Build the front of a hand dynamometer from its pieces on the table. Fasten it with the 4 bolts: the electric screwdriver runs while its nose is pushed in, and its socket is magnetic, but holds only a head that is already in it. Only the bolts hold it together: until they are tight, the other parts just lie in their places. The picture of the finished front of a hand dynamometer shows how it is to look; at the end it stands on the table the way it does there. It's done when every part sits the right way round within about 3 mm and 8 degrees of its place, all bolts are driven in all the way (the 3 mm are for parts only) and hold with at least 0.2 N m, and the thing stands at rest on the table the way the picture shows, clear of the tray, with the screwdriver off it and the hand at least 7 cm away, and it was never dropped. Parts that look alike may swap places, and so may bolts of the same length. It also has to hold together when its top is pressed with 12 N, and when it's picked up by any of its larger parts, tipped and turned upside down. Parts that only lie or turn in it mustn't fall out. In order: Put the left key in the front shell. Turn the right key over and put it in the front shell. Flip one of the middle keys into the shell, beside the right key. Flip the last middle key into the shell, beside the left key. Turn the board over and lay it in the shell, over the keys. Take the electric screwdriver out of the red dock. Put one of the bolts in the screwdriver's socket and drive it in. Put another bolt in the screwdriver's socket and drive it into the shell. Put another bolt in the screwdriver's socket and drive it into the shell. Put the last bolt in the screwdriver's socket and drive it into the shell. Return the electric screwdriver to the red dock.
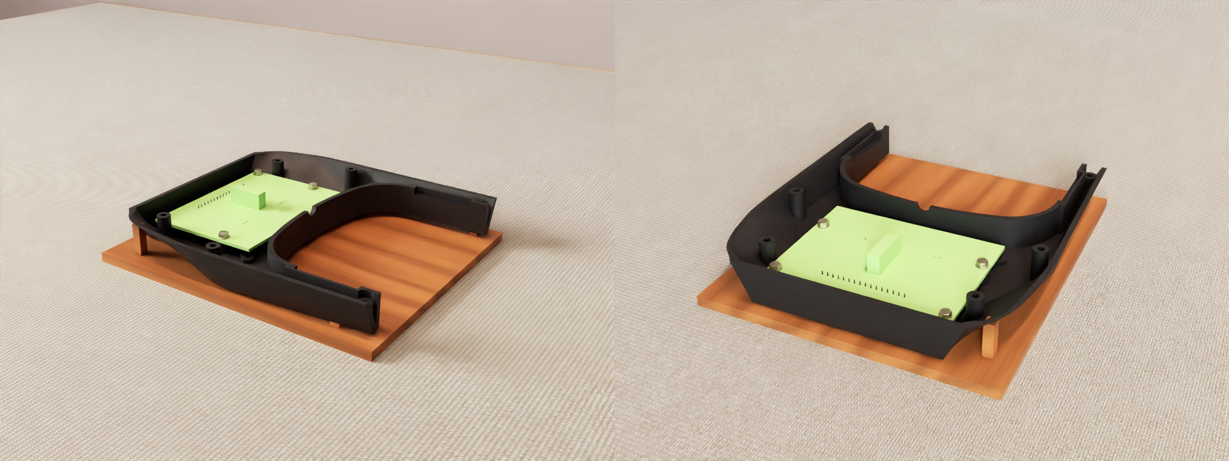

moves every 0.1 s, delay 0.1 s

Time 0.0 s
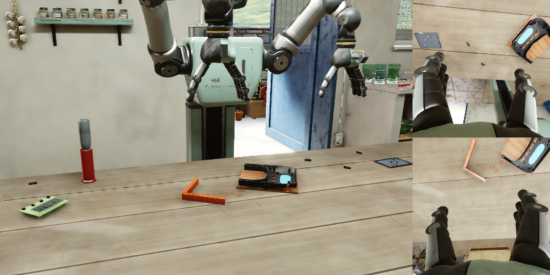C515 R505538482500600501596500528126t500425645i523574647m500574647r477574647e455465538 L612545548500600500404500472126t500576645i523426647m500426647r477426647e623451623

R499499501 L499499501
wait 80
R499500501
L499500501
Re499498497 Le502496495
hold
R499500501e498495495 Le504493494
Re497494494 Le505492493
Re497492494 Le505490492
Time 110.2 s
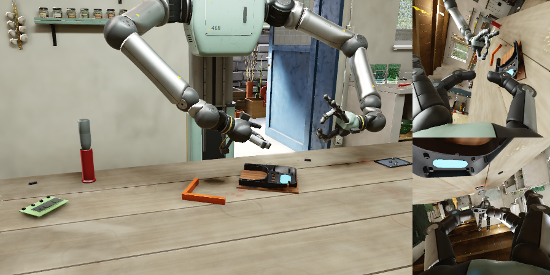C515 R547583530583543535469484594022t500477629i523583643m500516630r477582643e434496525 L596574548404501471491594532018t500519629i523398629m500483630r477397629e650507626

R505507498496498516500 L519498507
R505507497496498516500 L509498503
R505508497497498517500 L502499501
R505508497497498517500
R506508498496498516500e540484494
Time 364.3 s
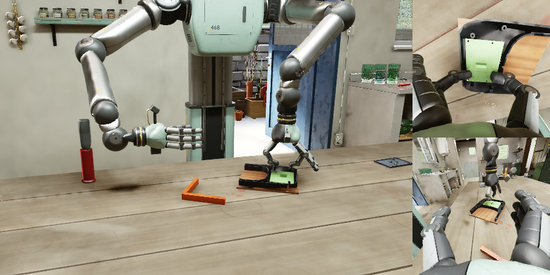C515 R487573516596500527527500404120t500430645i523568647m500568647r477568647e400511555 L561601522499600497403500523032t500526629i523399631m500476630r477399630e609482560

Lm500499500
hold
Lr500497497
L501499501r500496496
Lr500496496
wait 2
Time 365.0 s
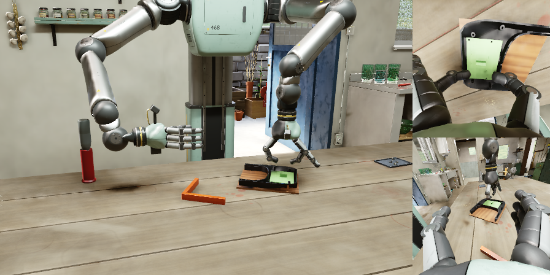C515 R487573516596500527527500404120t500430645i523568647m500568647r477568647e400511555 L561600522499600497403500523036t500528629i523397629m500474630r477401633e609481560

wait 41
R501498502 L500498501
R501493502e503493497 L500494501
R500486501e503485496 L500486501
R501479501e503479496 L501479501
R501474502e502475497 L501474502e500477500
R501469502e502471497 L501470502e500472500
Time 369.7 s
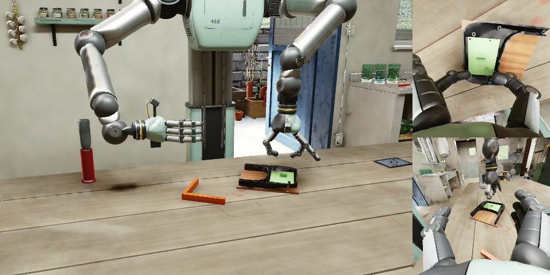C515 R487566516596500528528500404120t500430645i523568647m500568647r477568647e400506555 L561593522499600497403500523036t500528629i523397629m500474630r477401633e609476560

R501468502500500500500e503468497 L501468501e499469500
R501468502e505468497 L500468501e498469500
R500470501e507470497 L500471501e498473500
R500475502e509474497 L501477501e498478501
R501483502e510480496 L501484501
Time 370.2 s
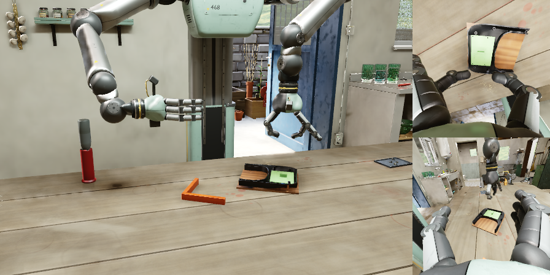C515 R486550516596500529529500404120t500430645i523568647m500568647r477568647e398490555 L561577522499600497403500523036t500528629i523397629m500474630r477401633e610460559

R501491502e510488496 L501491502
Le499499501
hold
hold
hold
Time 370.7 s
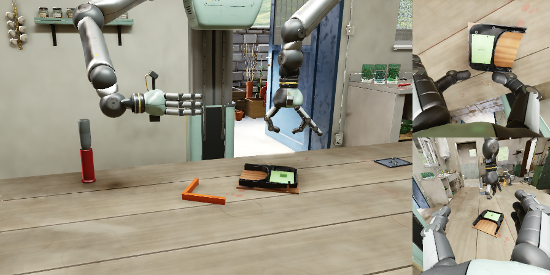C515 R487547516596500528528500404120t500430645i523568647m500568647r477568647e400485555 L561574523499600497403500523036t500528629i523397629m500474630r477401633e609456560

hold
hold
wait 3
B500504500
B500517500
B500532500
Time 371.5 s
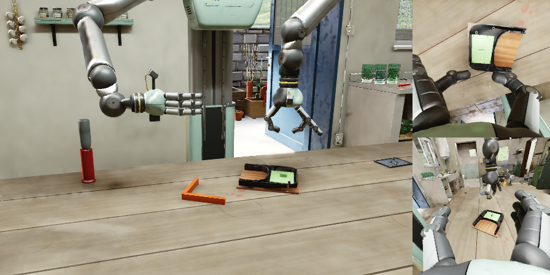C515 R487547516596500528528500404120t500430645i523568647m500568647r477568647e401485555 L562574523499600497403500523036t500528629i523397629m500474630r477401633e610455560

B500543500
B501542500
B501533500
B500516500
hold
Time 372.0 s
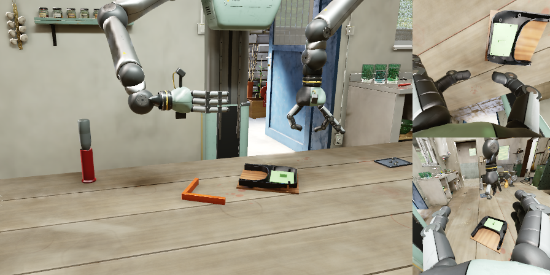C515 R508546522596501528528500404120t500430645i523568647m500568647r477568647e419485560 L583574528498600497403499523036t500528629i523397629m500474630r477401633e629455565

hold
hold
hold
hold
hold
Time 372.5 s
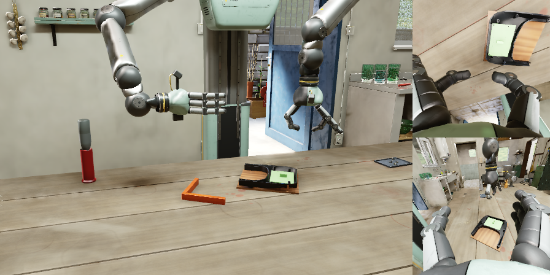C515 R504547521596499527527500404120t500430645i523568647m500568647r477568647e419485560 L579574528500600497403500523036t500528629i523397629m500474630r477401633e628455565

L501499501
hold
hold
hold
hold
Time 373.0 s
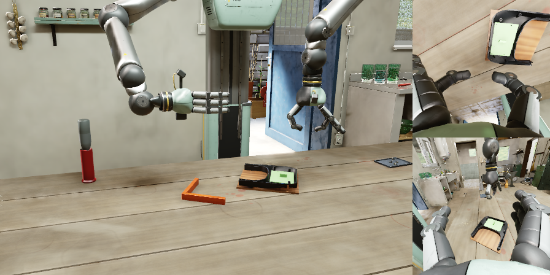C515 R506547522596500528528500404120t500430645i523568647m500568647r477568647e420485560 L581574528499600497403500523036t500528629i523397629m500474630r477401633e629455565

hold
hold
R501499502m500501500r500503499
Rt500498500i500502500m500502500r500513496
Rt500496500i500504500m500504500r500522492
